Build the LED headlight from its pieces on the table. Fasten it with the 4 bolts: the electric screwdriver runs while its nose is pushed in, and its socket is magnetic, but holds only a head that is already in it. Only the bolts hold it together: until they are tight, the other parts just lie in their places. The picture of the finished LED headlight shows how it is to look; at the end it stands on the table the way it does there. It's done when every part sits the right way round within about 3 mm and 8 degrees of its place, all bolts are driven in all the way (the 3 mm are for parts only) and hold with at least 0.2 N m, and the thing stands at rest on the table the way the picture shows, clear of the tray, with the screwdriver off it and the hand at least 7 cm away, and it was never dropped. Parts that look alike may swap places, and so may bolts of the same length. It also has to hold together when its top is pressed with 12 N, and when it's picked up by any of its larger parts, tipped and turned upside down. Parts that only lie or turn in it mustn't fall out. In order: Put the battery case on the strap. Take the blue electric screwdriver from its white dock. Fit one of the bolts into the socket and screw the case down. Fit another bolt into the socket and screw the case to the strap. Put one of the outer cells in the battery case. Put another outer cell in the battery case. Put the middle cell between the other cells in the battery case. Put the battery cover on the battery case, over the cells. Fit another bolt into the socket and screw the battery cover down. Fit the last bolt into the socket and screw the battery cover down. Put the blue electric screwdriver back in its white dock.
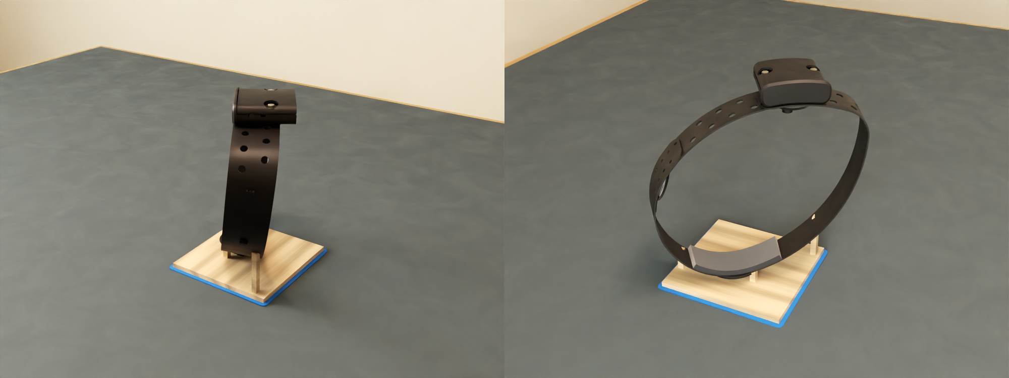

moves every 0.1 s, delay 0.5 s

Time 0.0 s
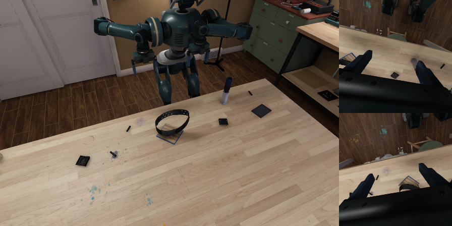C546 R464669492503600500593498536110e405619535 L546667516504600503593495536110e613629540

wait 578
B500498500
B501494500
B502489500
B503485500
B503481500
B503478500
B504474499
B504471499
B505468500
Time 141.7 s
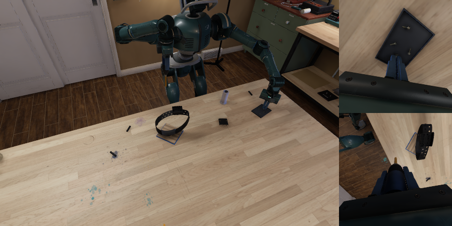C546 R497645472499600497519498402038e439618508 L659732484495600503418495557002e656663557

L499475501
L500487500500500500500
hold
hold
hold
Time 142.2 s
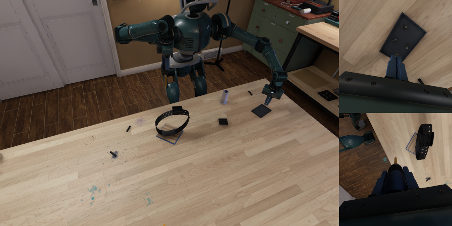C546 R497645472499600497519498402038e439618508 L659720484495600502418495557002e658657558

hold
B500496500
B500488500
B500480500
B500474500
B500470500
B500468501
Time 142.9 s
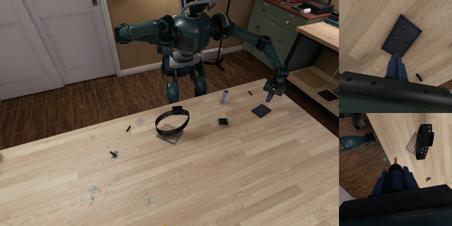C546 R497645472499600497519498402038e439618508 L658717484495600502418495557002e658656558

B501469501
B501473500
B500479500
B500486500
hold
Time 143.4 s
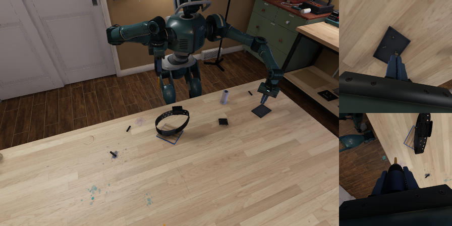C546 R484645467499600497519498402038e426618503 L646717479495600503418495557002e645656553

hold
hold
L500500501
hold
hold
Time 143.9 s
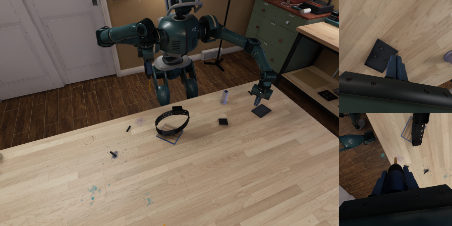C546 R475645463499600497519498402038e417618499 L636716475496600503418495557002e636656550

hold
hold
hold
hold
hold
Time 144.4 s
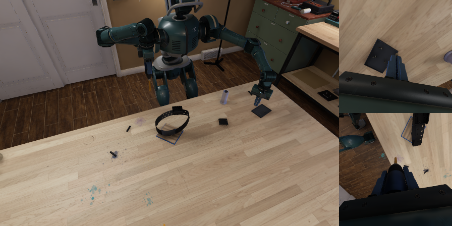C546 R476645464499600497519498402038e418618499 L637717476495600502418495557002e637656550

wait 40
R511500499500493500500 L488498498498502504500
R526502498500484500500 L472496495494505509500
R539504497500477500500 L459494492491508513500
R545505497500473500500 L451493491490509516500
R547505497500471500500 L446491490490510517500
R549505497500470499500e536492484 L445490490489510518500
R550505497500470499500 L445489491489510518500
R549506496500470500500 L445489491489510518500
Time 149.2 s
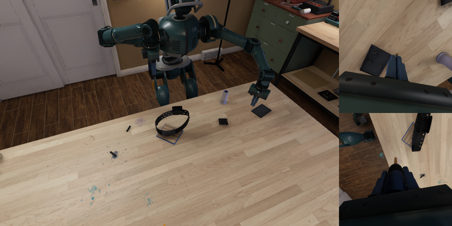C546 R485646463499600498538498408038e424616495 L627715474485599496422491562002e638657552

R549506496500470500500 L444489490489510518500
R549506497500471499500 L445490491489510517500
R540508498500476499500 L445489491489510517500
R527511499500483499500e522502495 L446488491489510518500
R512510499500491500500 L446487491489510518500
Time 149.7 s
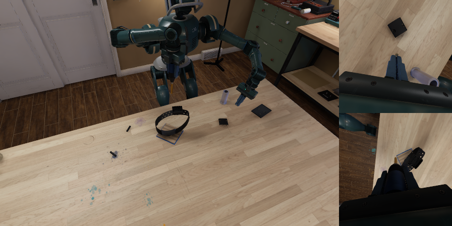C546 R509649461501600498581498441038e444613486 L599709469453587483440482578002e637663553

R504504500 L447487492489510517500
L448488493489509517500
L449488492489509517500
L449488493489510517500
L448487494489510517500
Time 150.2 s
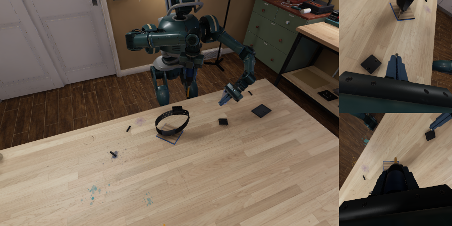C546 R526655459502600500597498475038e459614482 L570703465425563480461483591002e631673549

L453488495491508515500
L460489496493506511500
L468489497496503507500
L475489497498502503500
L484491498499501501500
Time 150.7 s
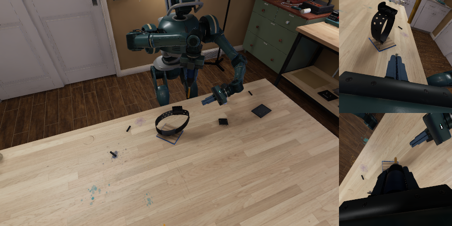C546 R527655459502600499597498475038e459614482 L543697461407533485482494598002e616684542

hold
hold
hold
hold
hold
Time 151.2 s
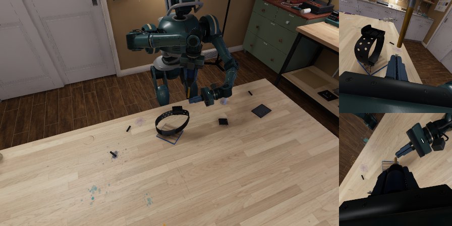C546 R526655459502600499597498475038e459614482 L528691459403521490489499599002e606686536

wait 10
R499501500
R499503500
R499504500
R499504500 L500499500
R499503501
hold
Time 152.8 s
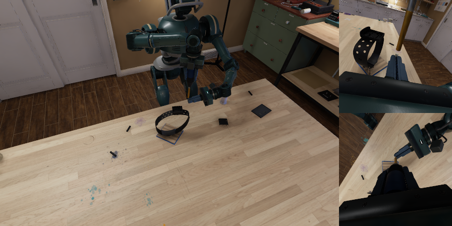C546 R526655459502600499597498475038e459615482 L528691459403521490489499599002e606686536

hold
hold
hold
hold
hold
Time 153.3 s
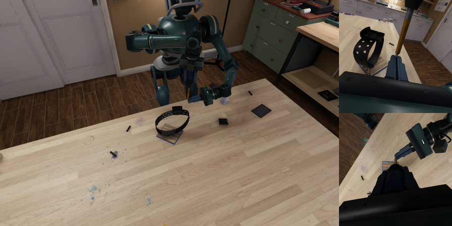C546 R526657459502600500597498475038e458616482 L528691459403521490489499599002e606686536

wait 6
R501499500
hold
R502500500
R501501500
hold
R500501499
hold
R501500500
hold
